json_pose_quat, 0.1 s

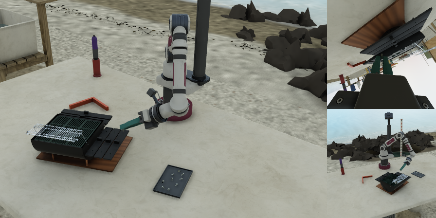R 376 64 123, 29 -80 -53, 88 0 48, 6. Camera 1177 902 839, -68 -55 -49, -64 77 1
{"arm": {"position": [0.376, 0.064, 0.123], "rotation": [0.461, 0.692, 0.535, -0.150], "gripper": 0.006}}

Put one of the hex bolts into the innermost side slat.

{"arm": {"position": [0.382, 0.035, 0.134], "rotation": [0.503, 0.570, 0.617, -0.204], "gripper": 0.014}}
